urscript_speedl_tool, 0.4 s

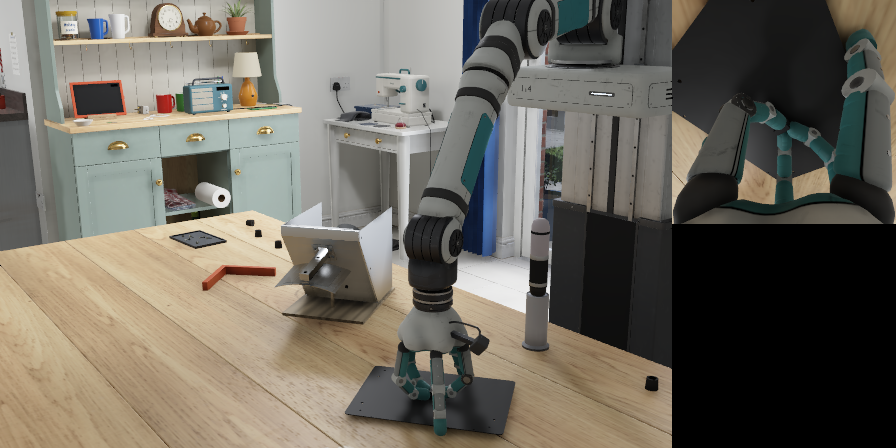R 136 563 1129, 0 100 0, -95 0 31, 6, tips 0 -10 132, 96 -31 142, 7 9 133, -6 10 133, -99 -32 140. Base. Camera 571, -1 24 97, 100 2 0

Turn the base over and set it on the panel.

speedl(in_tool([0.000, 0.000, -0.012, 0.00, 0.00, 0.00]), a=5)
rq_move(255)
set_thumb([0.000, 0.000, 0.000])
set_index([-0.006, 0.002, 0.003])
set_middle([0.000, 0.000, 0.000])
set_ring([-0.002, -0.003, -0.002])
set_little([0.007, 0.004, 0.002])
set_base([0.000, 0.000, 0.000])
